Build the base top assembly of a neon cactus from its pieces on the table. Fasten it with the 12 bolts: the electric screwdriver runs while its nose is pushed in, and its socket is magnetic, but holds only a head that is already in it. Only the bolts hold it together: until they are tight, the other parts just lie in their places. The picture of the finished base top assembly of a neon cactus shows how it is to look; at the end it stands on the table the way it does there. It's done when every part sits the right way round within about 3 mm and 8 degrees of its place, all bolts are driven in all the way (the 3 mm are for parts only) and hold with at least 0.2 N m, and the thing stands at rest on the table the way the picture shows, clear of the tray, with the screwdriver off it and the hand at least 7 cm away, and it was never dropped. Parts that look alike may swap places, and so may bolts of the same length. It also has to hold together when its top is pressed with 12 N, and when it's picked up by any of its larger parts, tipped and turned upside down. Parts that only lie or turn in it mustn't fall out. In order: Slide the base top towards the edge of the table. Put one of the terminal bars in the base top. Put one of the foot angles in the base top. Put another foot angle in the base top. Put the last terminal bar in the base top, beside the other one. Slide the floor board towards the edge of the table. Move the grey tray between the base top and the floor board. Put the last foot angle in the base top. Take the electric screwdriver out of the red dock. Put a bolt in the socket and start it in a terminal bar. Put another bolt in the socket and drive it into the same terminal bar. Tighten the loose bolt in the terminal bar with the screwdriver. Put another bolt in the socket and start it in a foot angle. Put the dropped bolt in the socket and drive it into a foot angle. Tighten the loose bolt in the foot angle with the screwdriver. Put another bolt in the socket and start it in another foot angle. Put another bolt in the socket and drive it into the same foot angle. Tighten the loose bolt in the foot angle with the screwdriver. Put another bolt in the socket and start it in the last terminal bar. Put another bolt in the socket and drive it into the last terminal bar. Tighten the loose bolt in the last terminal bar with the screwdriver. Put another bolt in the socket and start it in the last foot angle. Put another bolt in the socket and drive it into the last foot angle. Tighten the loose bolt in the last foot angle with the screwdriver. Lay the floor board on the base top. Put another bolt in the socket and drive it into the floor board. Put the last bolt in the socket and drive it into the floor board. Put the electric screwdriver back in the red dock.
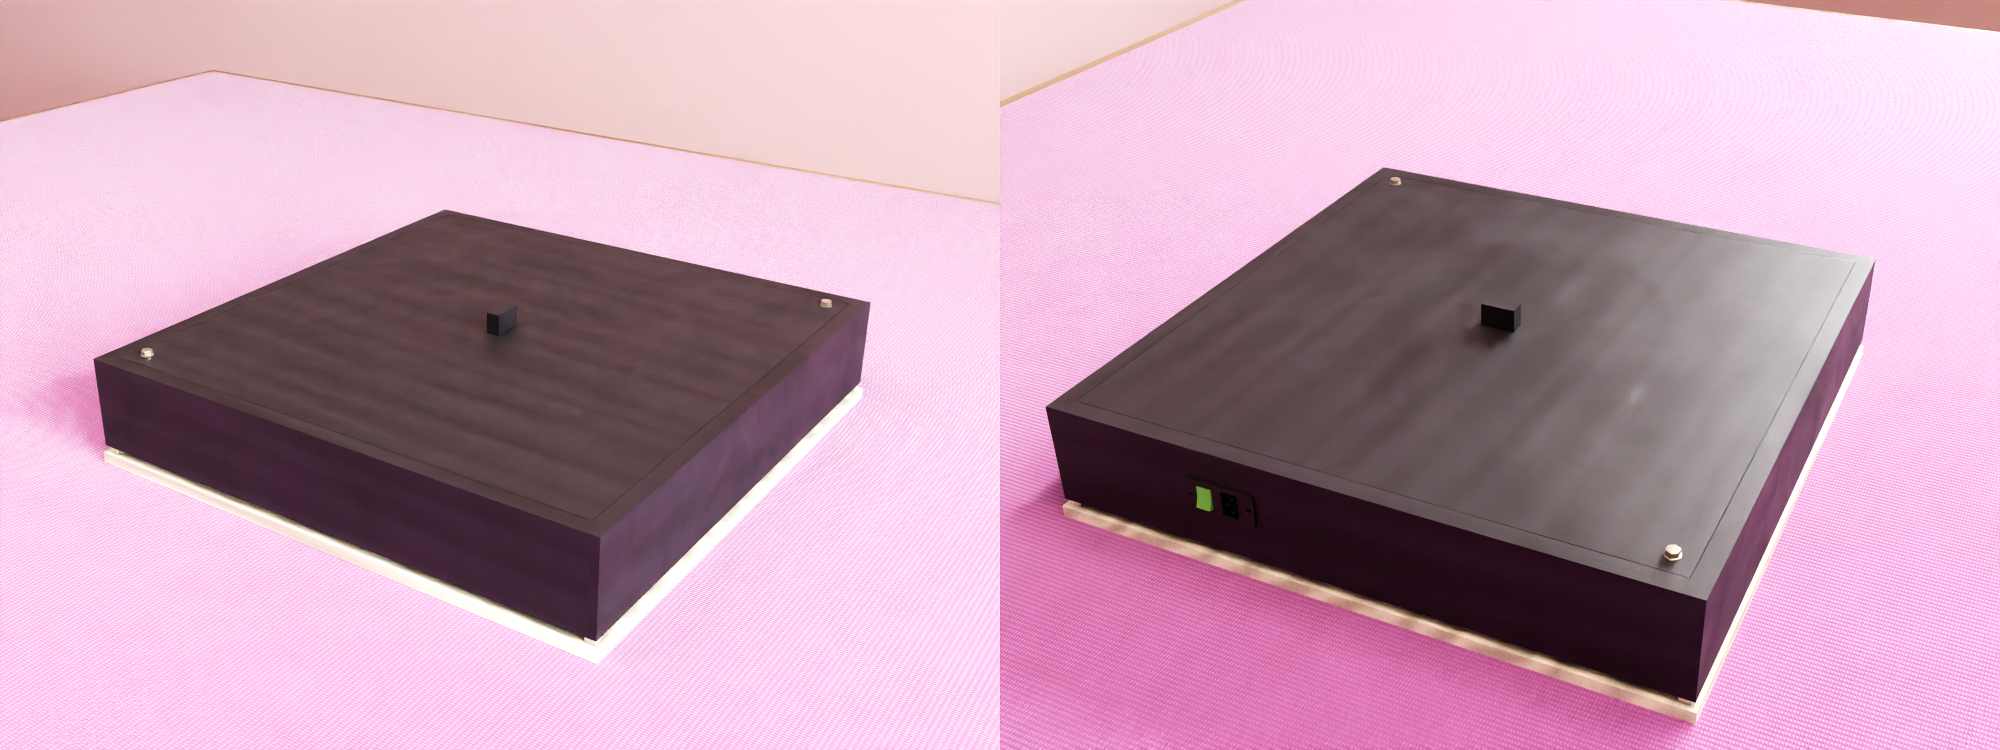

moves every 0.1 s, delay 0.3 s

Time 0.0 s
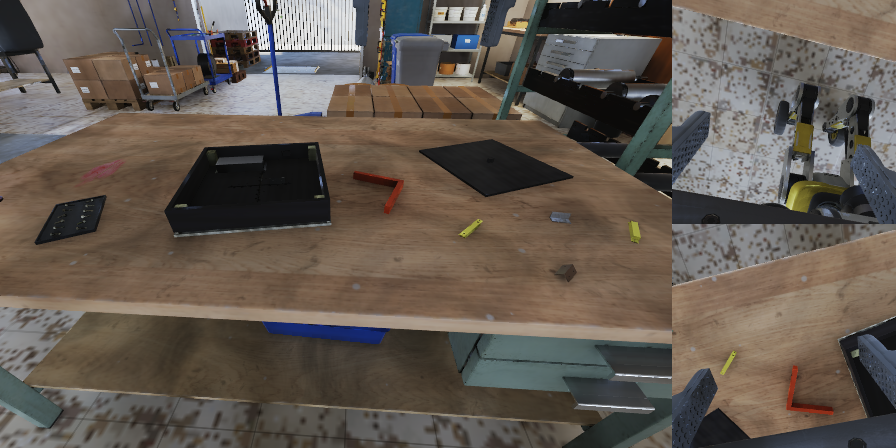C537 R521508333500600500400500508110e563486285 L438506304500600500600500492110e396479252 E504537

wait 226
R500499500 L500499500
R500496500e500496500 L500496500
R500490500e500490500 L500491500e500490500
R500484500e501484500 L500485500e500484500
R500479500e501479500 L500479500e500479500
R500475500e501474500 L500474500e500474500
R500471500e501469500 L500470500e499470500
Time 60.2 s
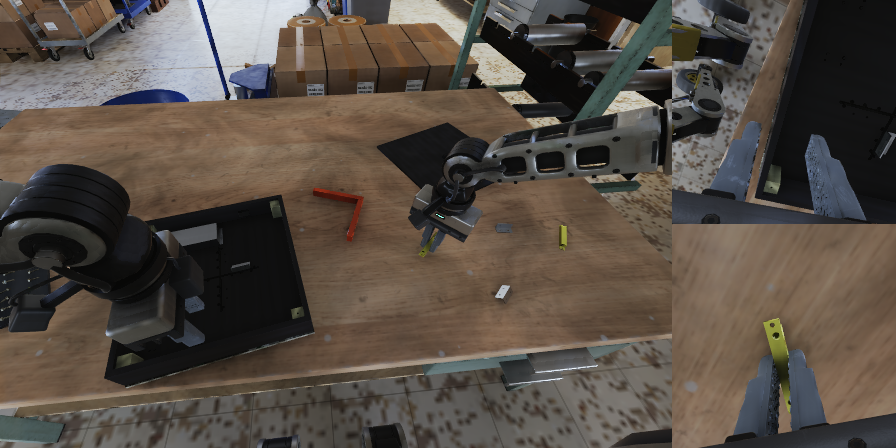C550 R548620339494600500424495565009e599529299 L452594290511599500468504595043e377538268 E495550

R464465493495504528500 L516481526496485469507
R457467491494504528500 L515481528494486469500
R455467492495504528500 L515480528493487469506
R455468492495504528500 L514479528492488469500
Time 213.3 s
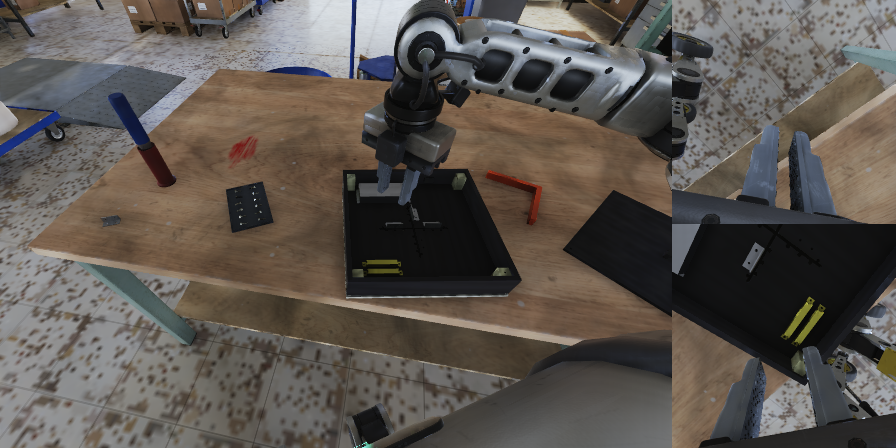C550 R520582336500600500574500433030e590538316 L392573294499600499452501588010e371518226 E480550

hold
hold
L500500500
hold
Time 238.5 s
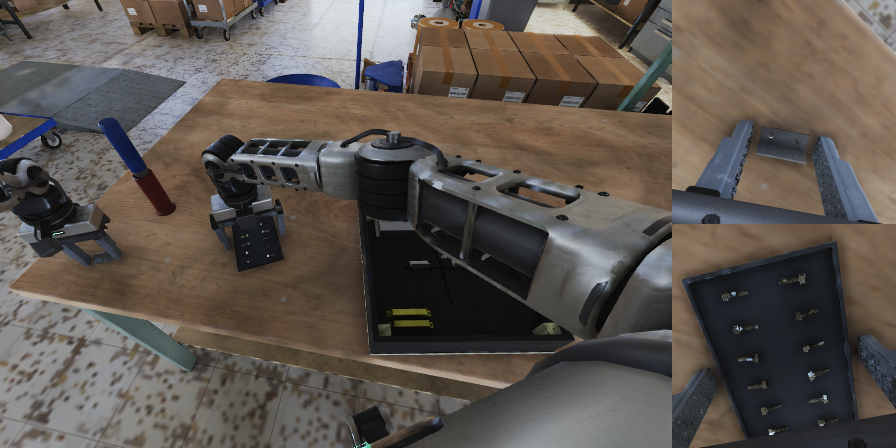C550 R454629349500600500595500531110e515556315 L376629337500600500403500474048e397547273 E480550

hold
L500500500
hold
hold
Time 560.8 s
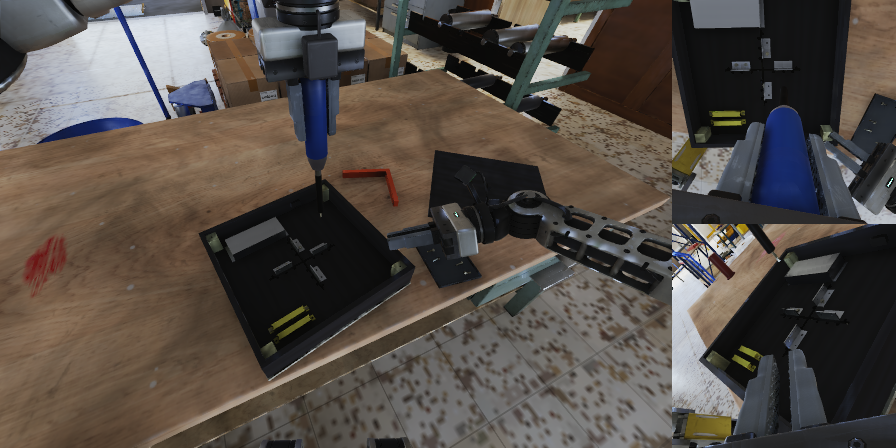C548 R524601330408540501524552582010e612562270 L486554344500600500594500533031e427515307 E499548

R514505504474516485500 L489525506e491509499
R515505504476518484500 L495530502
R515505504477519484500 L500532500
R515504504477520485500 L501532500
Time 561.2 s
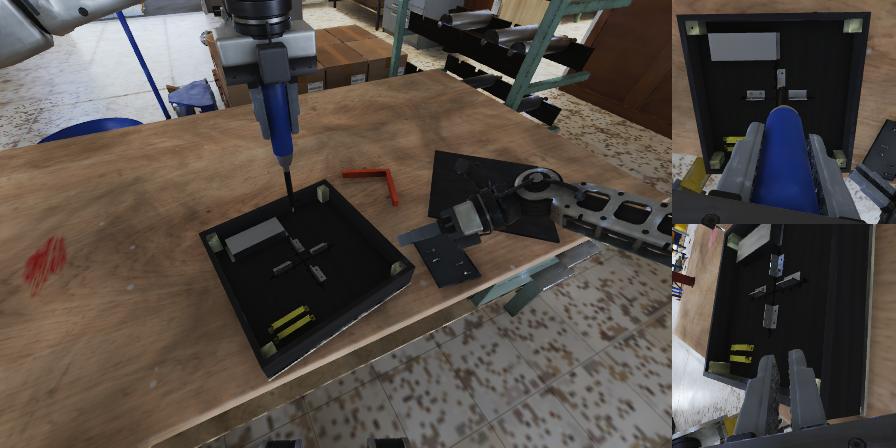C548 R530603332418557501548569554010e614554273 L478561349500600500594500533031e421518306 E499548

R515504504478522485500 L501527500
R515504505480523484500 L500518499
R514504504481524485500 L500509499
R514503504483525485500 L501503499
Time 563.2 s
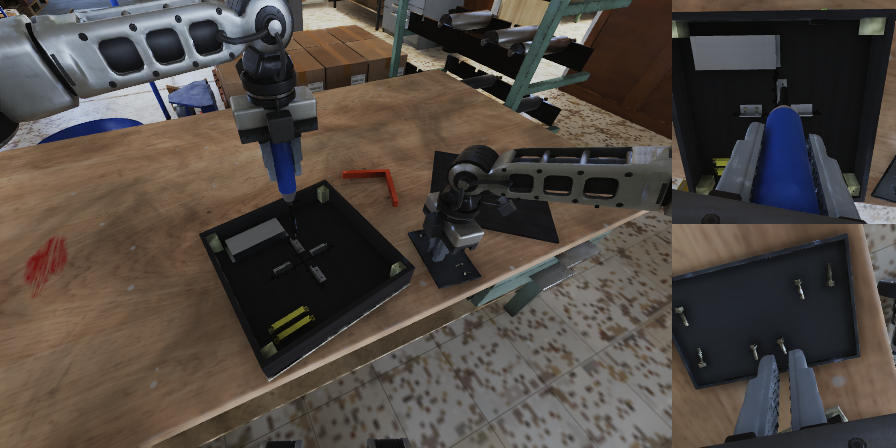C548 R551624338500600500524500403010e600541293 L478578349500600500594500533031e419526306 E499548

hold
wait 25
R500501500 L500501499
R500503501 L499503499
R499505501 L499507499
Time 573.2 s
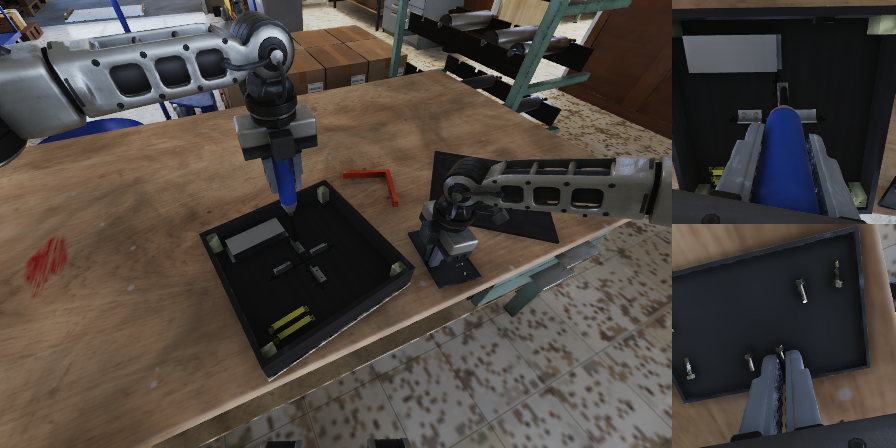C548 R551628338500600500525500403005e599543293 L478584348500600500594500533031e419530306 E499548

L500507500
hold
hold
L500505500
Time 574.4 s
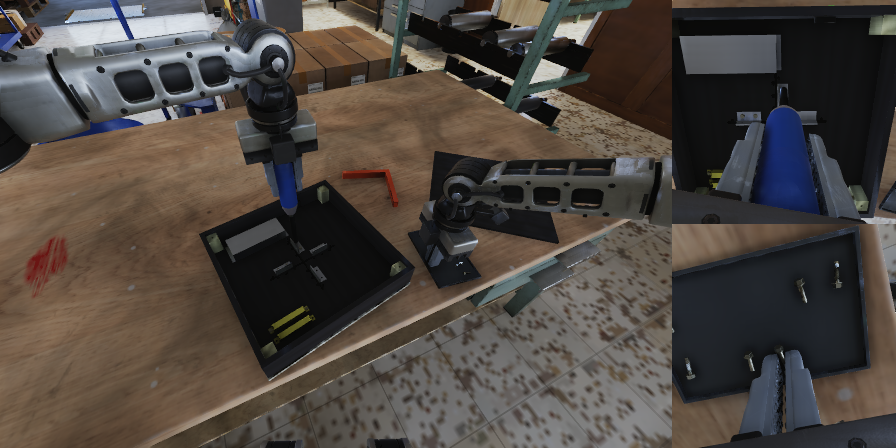C548 R551628338500600501525501403005e599543293 L478586349500600500594500533031e419531307 E499548

R502501501500500500495
hold
L500507500
hold
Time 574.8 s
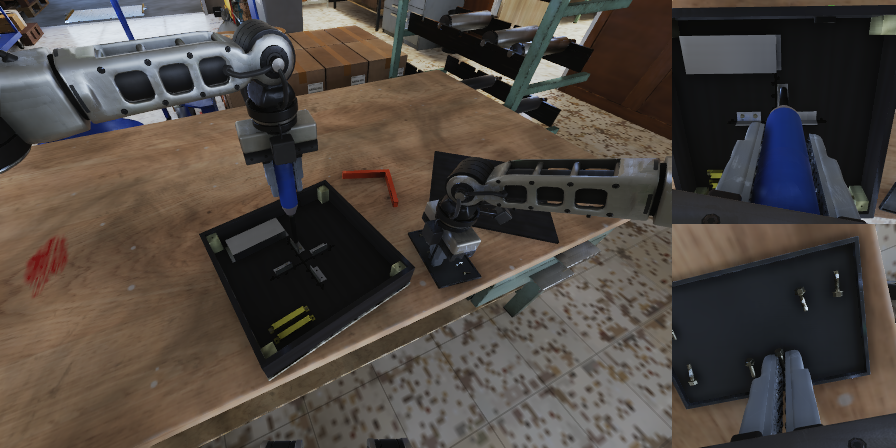C548 R552628338500600501525501403005e600543293 L478586349500600500594500533031e419531307 E499548

R500499501
R500493501500499501500
R499486501500495503500
R498479502501488506500
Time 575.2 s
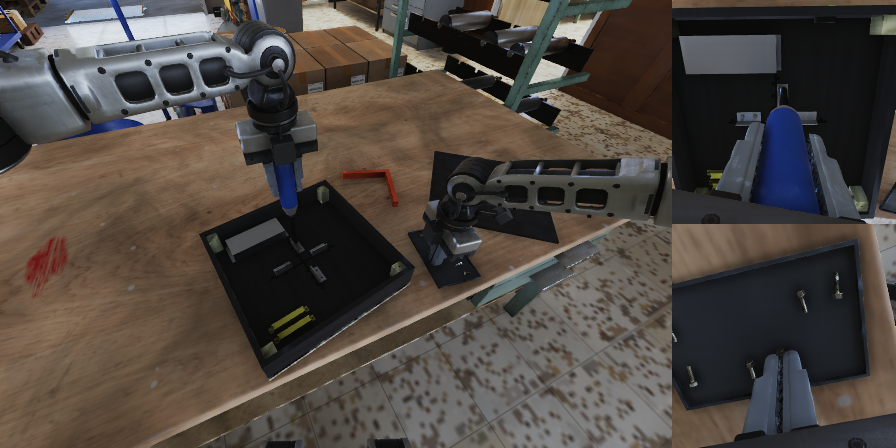C548 R552628338500600500525500403002e600543293 L478586349500600500594500533031e419531307 E499548

R498477501501482509500 L500507500
R497480501502476512500
R496482501504472514500
R495483500506470515500
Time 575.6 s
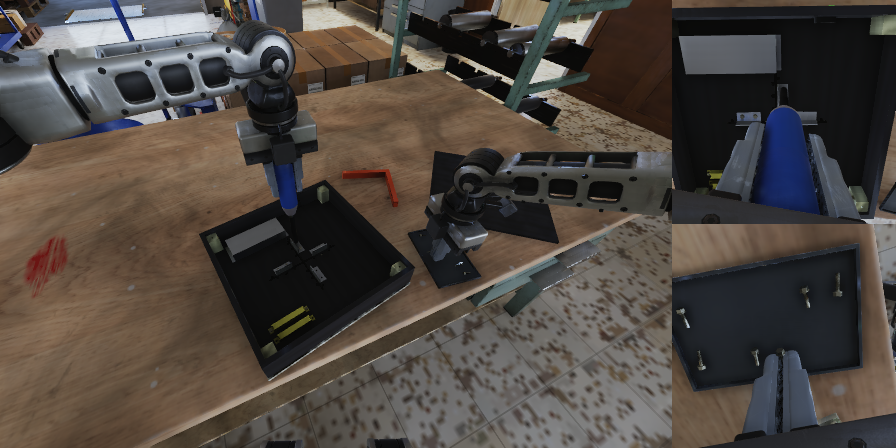C548 R552622339494600501536504407002e604540290 L478587349500600500594500533031e419531307 E499548

R494484499507470515500
R491487498508471515500 L500507500
R488490497510472515500
R484493496512473516500
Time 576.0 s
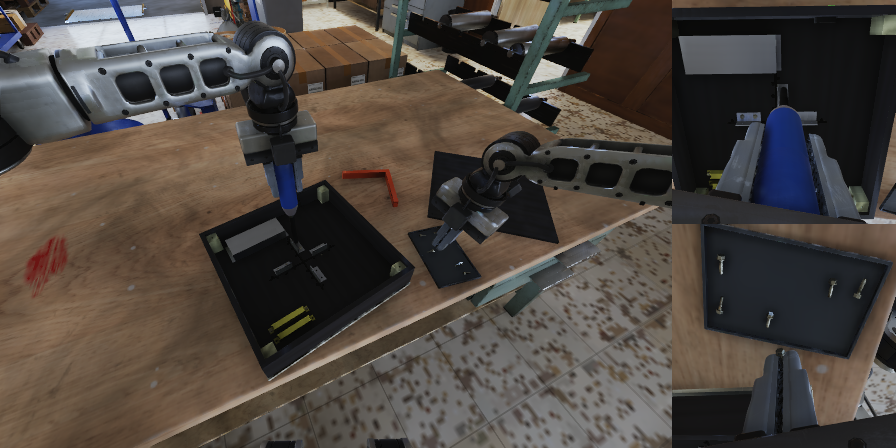C548 R550613338471596501571523433002e609540284 L478587349500600500594500533031e419531307 E499548

R481495495514473516500
R481496496516474515500
R481496496517475515500 L500507500
R481496496518476515500
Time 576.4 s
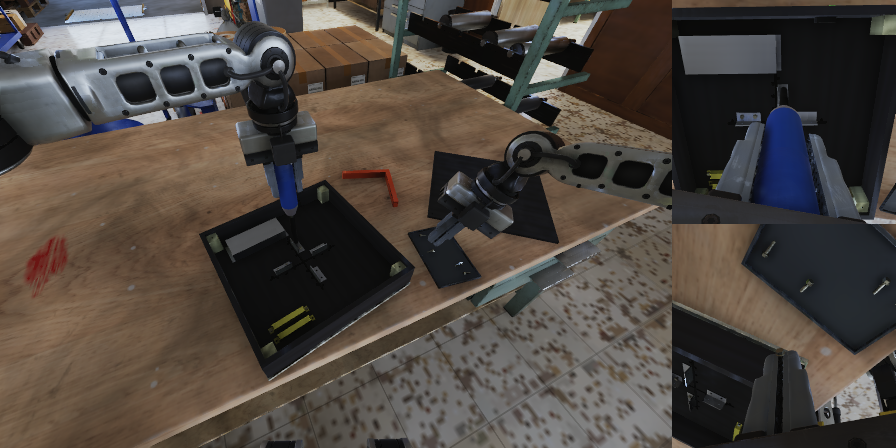C548 R544609337452588501582545466002e612543280 L478587349500600500594500533031e419531307 E499548

R482496496519477515500
R482496495520478515500
R482496495522479515500
R482495495523481516500e500514494
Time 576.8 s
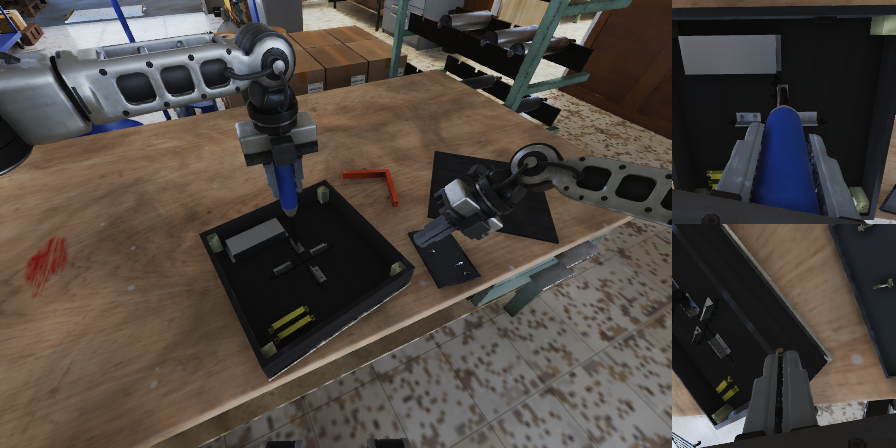C548 R535607335432573501572567515002e613549277 L478587349500600500594500533031e419531307 E499548

R482495495524482516500 L500507500
R483495496525483515500
R483494496526485515500
R483494496527486515500
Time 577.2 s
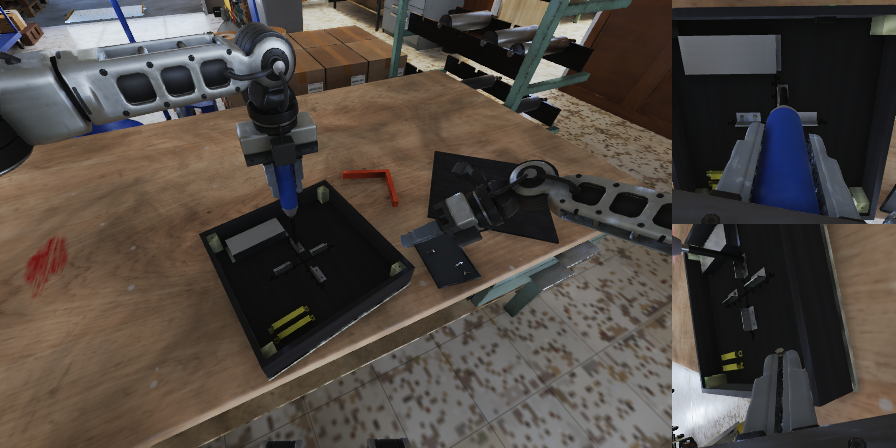C548 R528604333417556501547568556002e612555275 L478587349500600500594500533031e419531307 E499548

R483494496528488515500
R483494496528489516500
R483495496528491516500
R484495496528493515500 L500507500
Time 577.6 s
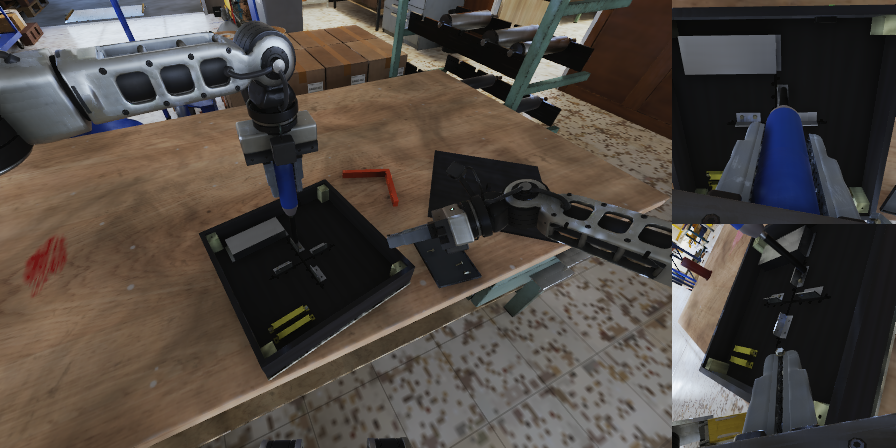C548 R521602331408539501522550584002e610564272 L478587349500600500594500534031e419531307 E499548

R486495496525495513500
R490496497519496510500
R493497498511498506500
R497499500505499502500
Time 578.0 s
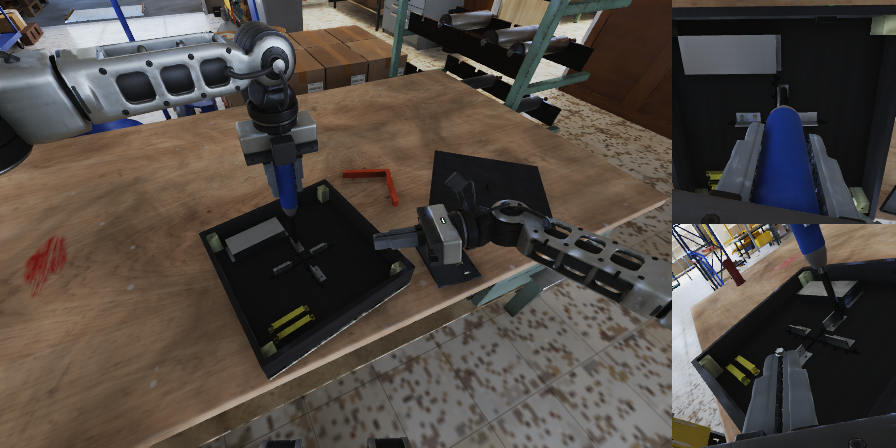C548 R514600329402518501504515599002e605574269 L478587349500600500594500534031e419531307 E499548

hold
hold
R499501500
hold
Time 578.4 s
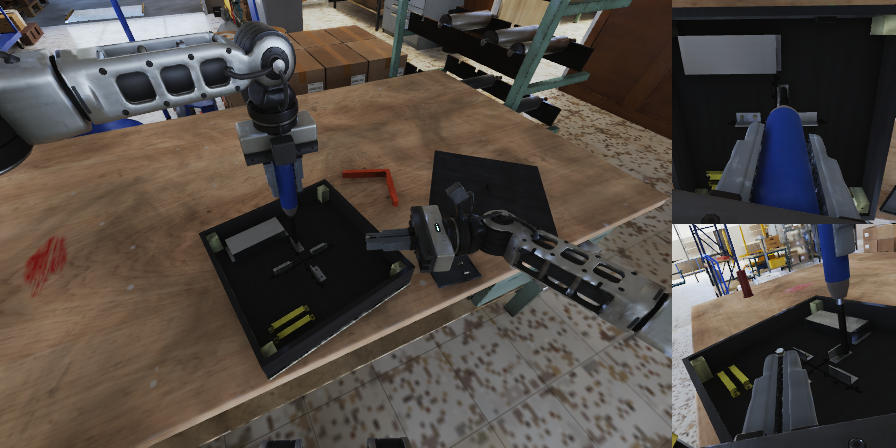C548 R512598329401510500500500600002e603577268 L478587349500600500594500534031e419531307 E499548

hold
hold
hold
hold
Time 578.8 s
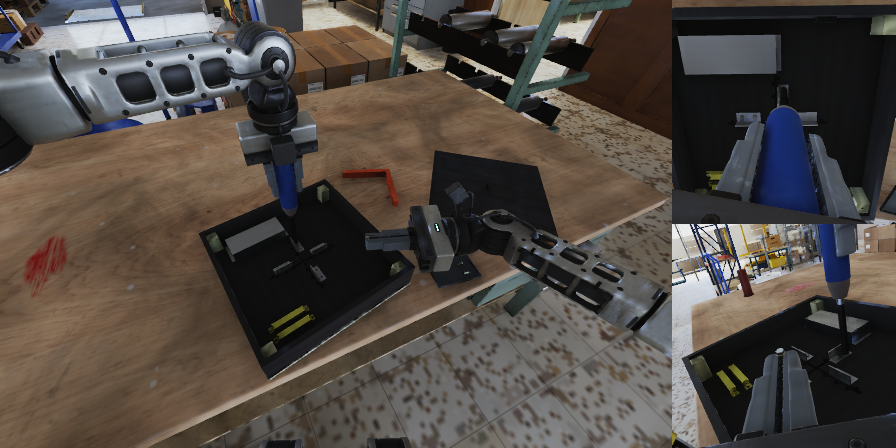C548 R512599329401511500500500600002e603577268 L478587349500600500594500534031e419531307 E499548

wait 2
L500506500
L499504500
L499500500
L499495500
L500492500
L502489497
L505488493
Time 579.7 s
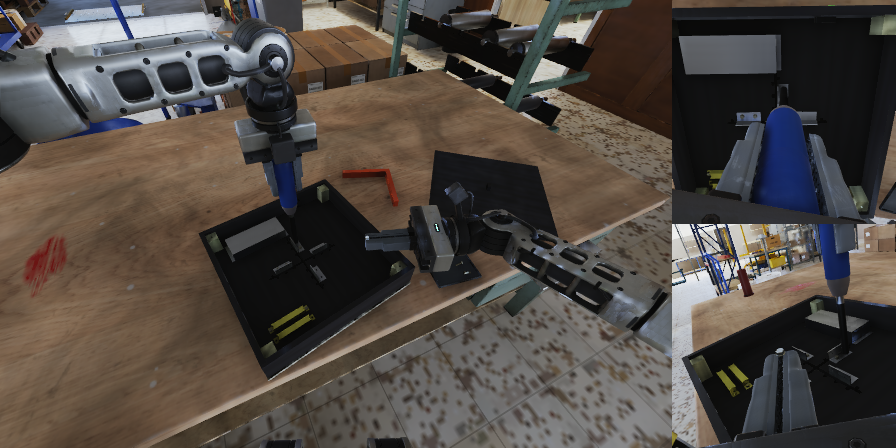C548 R512599328401511500500500600002e603577268 L477586348500600500594500533031e418530306 E499548

L508496490
L508501491
L505504494
L502504498
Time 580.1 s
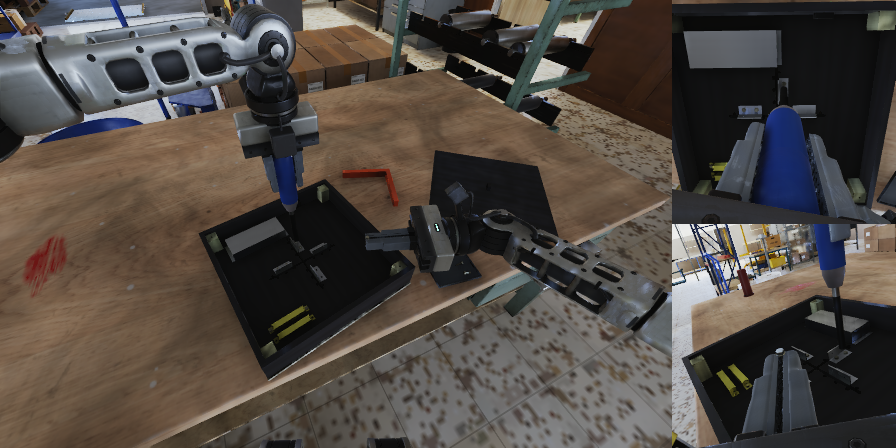C548 R512599328401511500500500600002e603577268 L480583345500600500594500533031e419529306 E499548

R500500500 L500503500
hold
hold
hold
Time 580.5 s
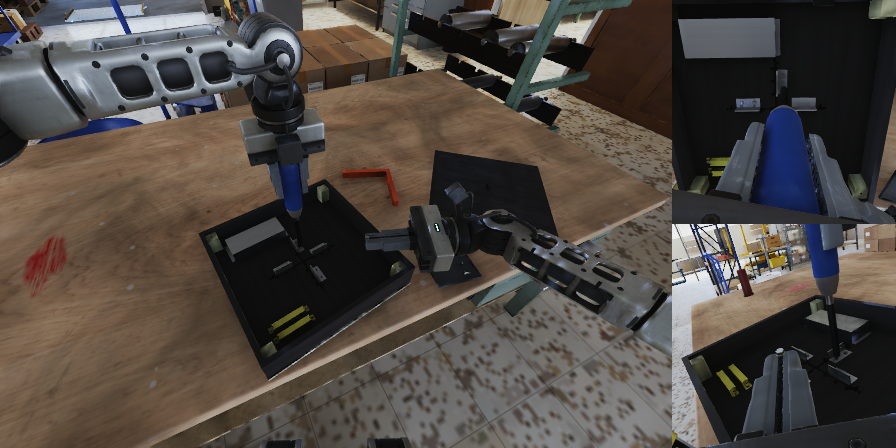C548 R512599328401511500500500600002e603577268 L480584344500600500594500533031e419530306 E499548

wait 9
L500501500
L500503500
L500505500
L500508500
L500508500
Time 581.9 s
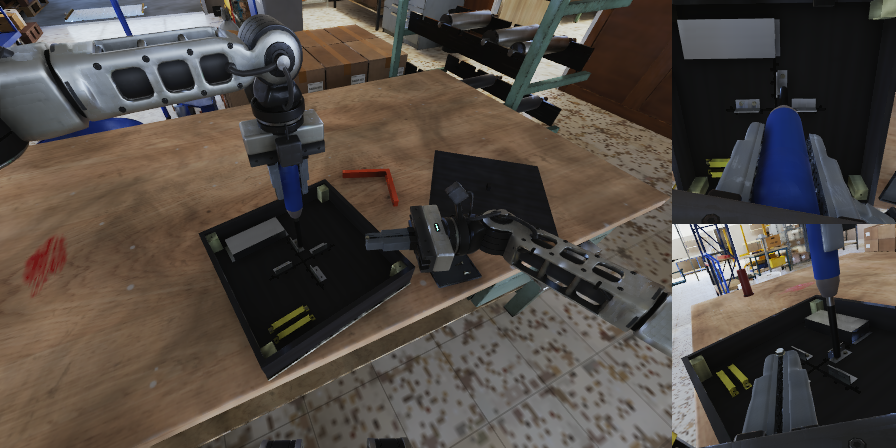C548 R512599328401511500500500600002e603577268 L480585345500600500594500533031e419530307 E499548

hold
hold
hold
hold
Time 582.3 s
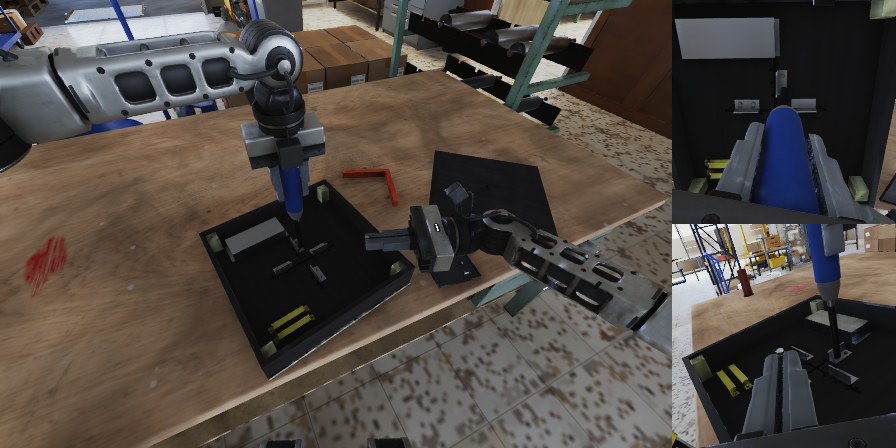C548 R512599329401511500500500600002e603577268 L480586345500600499594500533031e419530307 E499548

L500504500
L500505500
hold
L500505501
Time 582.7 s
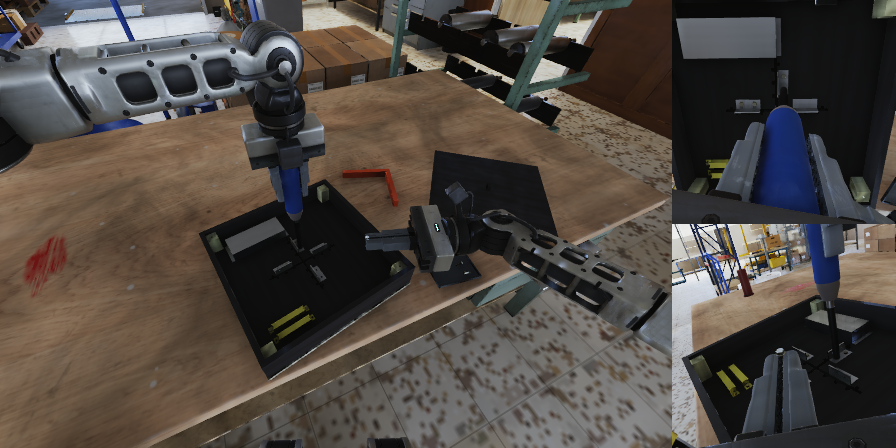C548 R512599329401511500500500600002e603577268 L480586345500600500594500533031e419530307 E499548

hold
L500505500
L501505500
hold
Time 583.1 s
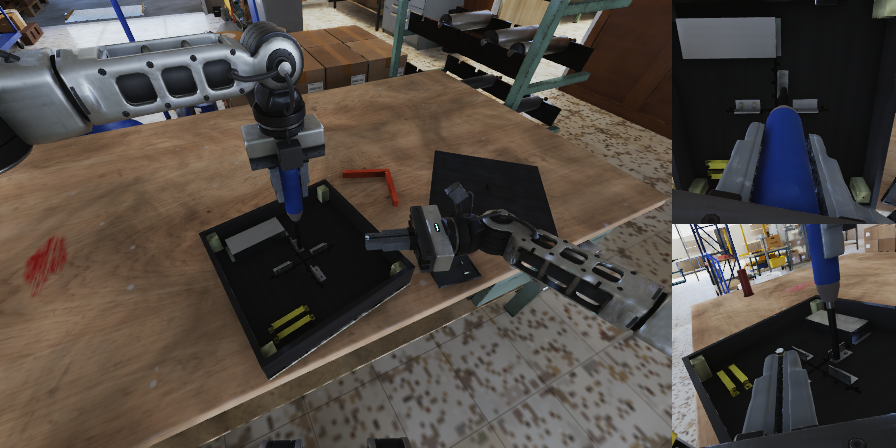C548 R512599329401511500500500600002e603577268 L480586345500600499594500534031e419531307 E499548

hold
hold
hold
hold
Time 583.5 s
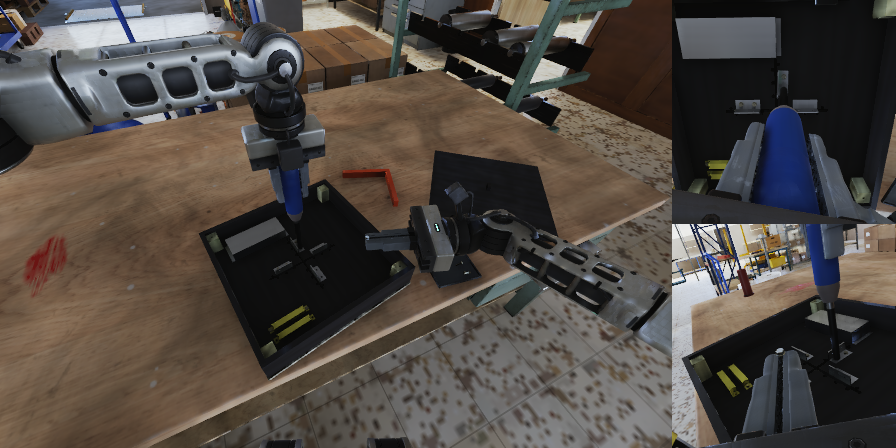C548 R512599329401511500500500600002e603577268 L480586345500600500594500533031e419531307 E499548

hold
L500505500
hold
hold
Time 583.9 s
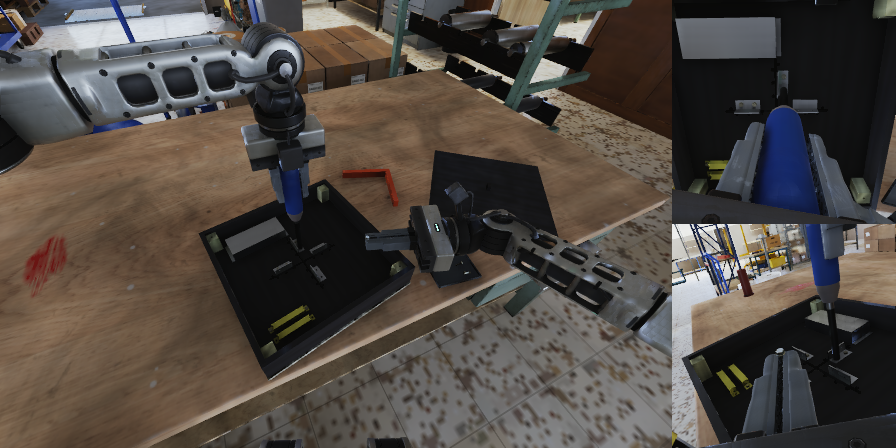C548 R512599329401511500500500600002e603577268 L480586345500600500594500533031e419531307 E499548

hold
L500505500
hold
hold
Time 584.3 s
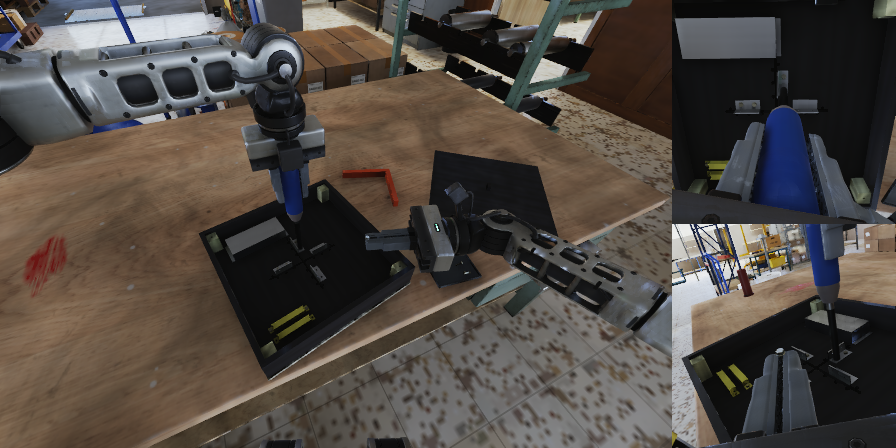C548 R512599329401511500500500600002e603577268 L480586345500600500594500534031e419531307 E499548

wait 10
L500504501
L500502501
L500495501
L500485500
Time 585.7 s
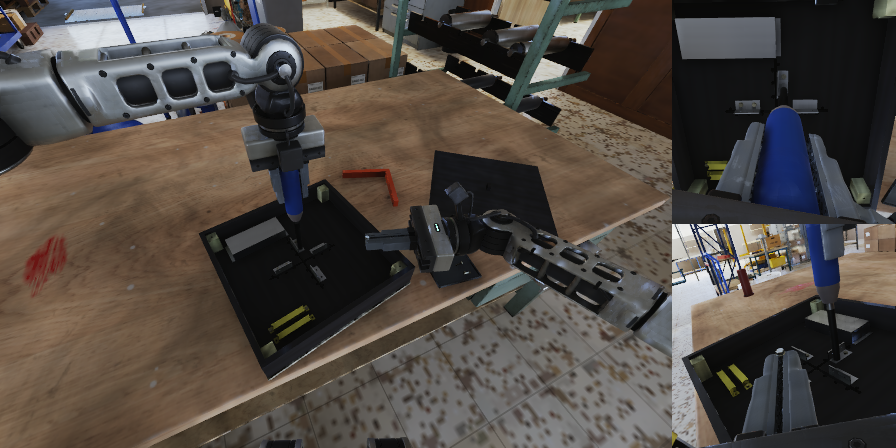C548 R512599329401511500500500600002e603577268 L480586345500600500594500534031e419531307 E499548

L501472500
L501460500
L501456500
L500455500
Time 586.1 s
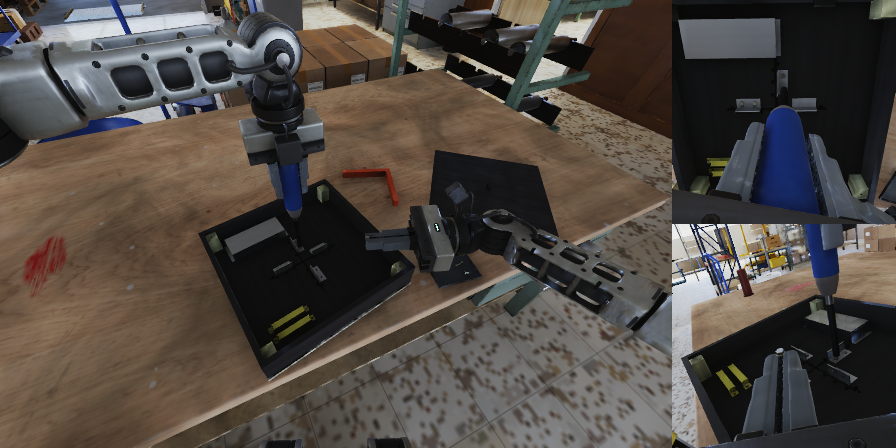C548 R512599328401511500500500600002e603577268 L480578345500600500594500533031e419528306 E499548

L501457498
L505462495
L513470492
L525482487
